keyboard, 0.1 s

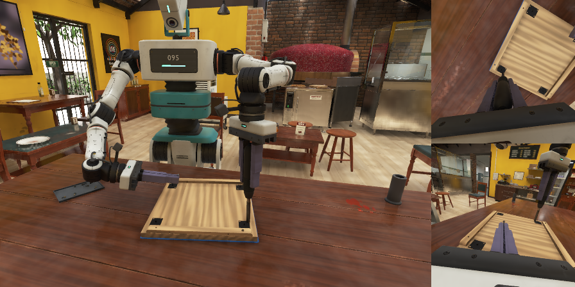R -134 364 722, 97 19 15, 15 0 -99, 2. L 93 290 573, 2 100 -3, -55 3 84, 30. Base. Camera 440, 0 31 95, 100 -1 0

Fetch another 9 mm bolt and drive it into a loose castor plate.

R> x1 L> x30
